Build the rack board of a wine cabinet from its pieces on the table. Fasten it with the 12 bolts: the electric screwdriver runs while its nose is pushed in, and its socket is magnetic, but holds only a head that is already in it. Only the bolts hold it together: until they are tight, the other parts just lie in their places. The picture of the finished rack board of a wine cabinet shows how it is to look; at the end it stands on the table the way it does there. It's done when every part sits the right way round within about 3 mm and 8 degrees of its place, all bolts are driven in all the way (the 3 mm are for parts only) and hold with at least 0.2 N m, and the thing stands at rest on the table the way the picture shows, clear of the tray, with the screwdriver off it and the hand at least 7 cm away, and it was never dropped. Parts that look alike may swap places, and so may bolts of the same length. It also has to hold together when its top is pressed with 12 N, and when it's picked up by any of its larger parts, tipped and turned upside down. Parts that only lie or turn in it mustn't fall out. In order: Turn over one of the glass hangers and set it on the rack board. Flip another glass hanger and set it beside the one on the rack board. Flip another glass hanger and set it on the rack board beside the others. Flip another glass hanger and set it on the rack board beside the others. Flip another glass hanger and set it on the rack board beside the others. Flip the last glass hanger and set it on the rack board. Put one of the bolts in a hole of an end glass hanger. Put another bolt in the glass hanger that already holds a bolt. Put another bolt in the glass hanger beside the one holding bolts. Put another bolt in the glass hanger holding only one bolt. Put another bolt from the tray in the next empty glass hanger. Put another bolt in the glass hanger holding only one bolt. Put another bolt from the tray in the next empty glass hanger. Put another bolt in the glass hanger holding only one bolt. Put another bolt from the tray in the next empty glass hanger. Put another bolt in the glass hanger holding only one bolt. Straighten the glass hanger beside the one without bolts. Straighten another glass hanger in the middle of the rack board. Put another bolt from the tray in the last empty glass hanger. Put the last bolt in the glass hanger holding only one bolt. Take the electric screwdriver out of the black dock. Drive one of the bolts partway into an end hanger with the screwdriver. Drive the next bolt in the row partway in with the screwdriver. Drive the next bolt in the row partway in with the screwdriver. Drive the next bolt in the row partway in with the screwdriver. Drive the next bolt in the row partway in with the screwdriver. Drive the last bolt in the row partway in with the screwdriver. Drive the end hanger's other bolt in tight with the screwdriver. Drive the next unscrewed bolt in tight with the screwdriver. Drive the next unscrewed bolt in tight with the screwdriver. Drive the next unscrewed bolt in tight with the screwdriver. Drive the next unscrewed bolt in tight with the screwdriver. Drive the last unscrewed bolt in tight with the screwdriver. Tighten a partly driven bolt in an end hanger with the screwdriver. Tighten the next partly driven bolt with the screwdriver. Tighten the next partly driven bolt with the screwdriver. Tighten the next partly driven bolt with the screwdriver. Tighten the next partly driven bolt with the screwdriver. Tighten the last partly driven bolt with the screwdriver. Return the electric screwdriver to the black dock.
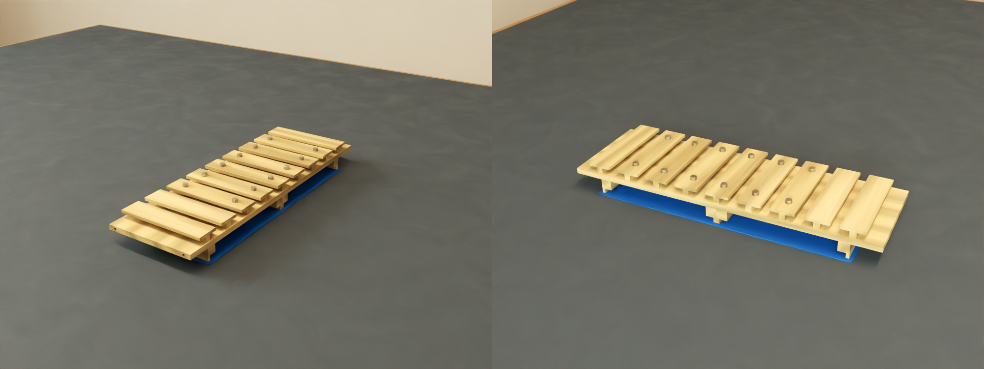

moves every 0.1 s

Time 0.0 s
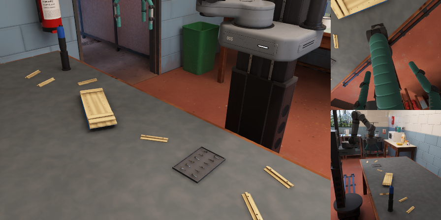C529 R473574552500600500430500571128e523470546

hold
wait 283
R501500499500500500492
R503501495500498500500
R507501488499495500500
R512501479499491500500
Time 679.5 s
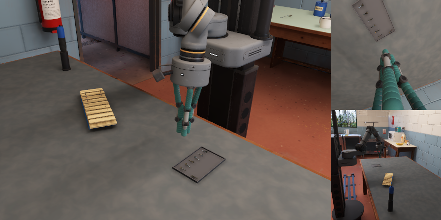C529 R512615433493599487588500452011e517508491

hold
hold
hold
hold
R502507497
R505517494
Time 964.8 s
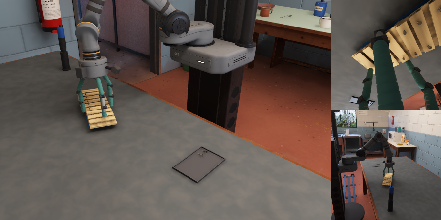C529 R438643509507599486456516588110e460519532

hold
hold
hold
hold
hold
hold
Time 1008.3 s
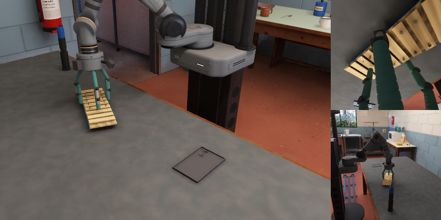C529 R431643524505599485466516593110e458520543

R501500501498500499500
R501500502497501499500
hold
R500500501499500500500
hold
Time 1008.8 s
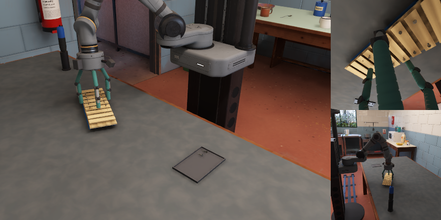C529 R432643524506598482467519592110e457520545

R500500500
hold
hold
hold
hold
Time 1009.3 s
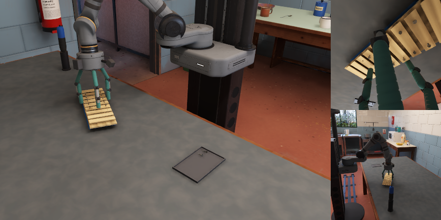C529 R431643524506598482467519592110e457520545

hold
hold
hold
hold
hold
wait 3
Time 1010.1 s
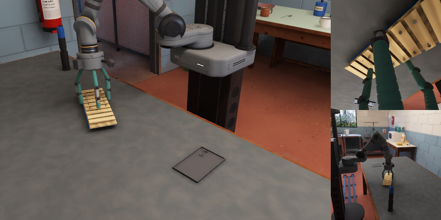C529 R432643524506598482467519592110e457520545

hold
hold
hold
hold
hold
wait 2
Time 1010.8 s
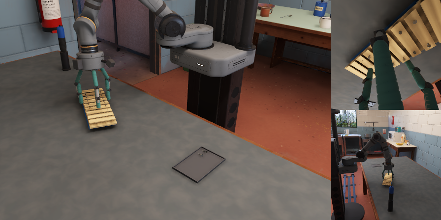C529 R432643524506598482467519592110e457520545

hold
hold
hold
hold
hold
hold
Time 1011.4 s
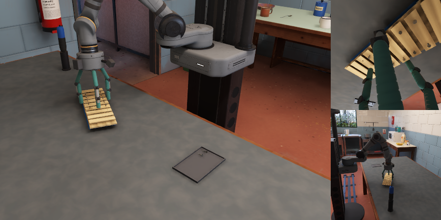C529 R432643524506598482467519592110e457520545

hold
hold
hold
hold
hold
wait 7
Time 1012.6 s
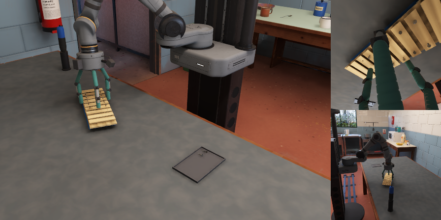C529 R432643524506598482467519592110e457520545

hold
hold
hold
hold
hold
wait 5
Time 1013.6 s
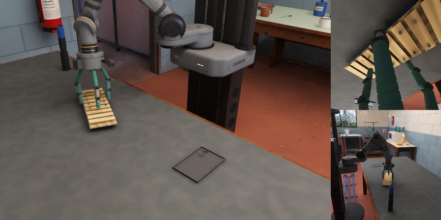C529 R432643524506598482467519592110e457520545

hold
hold
hold
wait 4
R500500500500500500507
hold
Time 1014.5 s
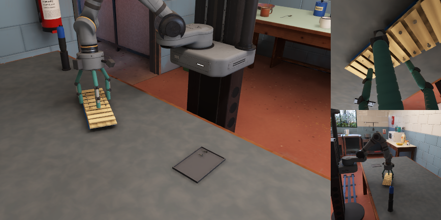C529 R432643524506598482467519592113e457520545

hold
hold
hold
hold
hold
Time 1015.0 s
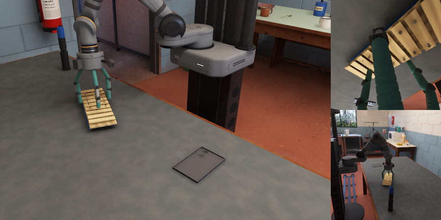C529 R431643524506598482467519592117e457520545

hold
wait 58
R500498500
R500494500
R500488501
R500484501
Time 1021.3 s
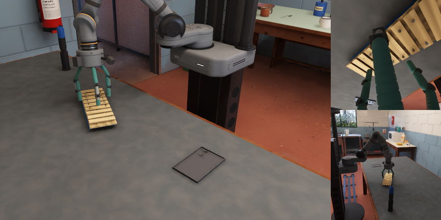C529 R431639525506598482467519592117e459518545

R502480499
R505477496500499500460
R512479491500498500460
R519483484500497499460
R527491478501495499460
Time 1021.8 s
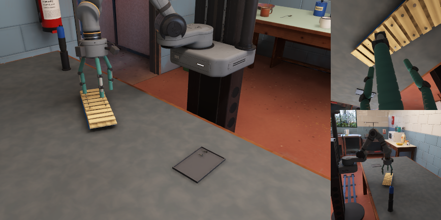C529 R438629520507598482464519591097e468512545

R533497474501494499460
R537501471501493500460
R538502472501493500460
R539502472501494500460
R540501472501494500460
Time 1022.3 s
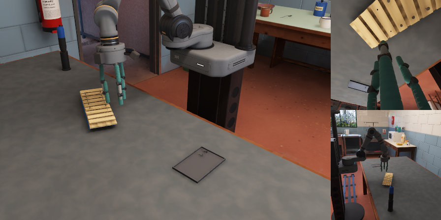C529 R458629505508599485453517587052e481509535

R541501472501493500460
R540501471500493499463
R539500471500493499500
R538500470501494500500
R539501470501494500500
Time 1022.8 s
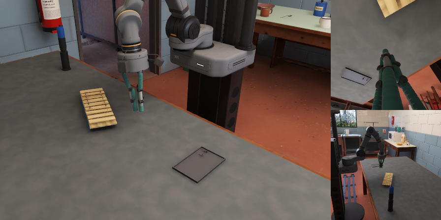C529 R479630489510599488443515580010e494509524

R540502470500493500500
R539503470500493500500
R538503469500494500500
R538503468500494500500
R537504468500493500500
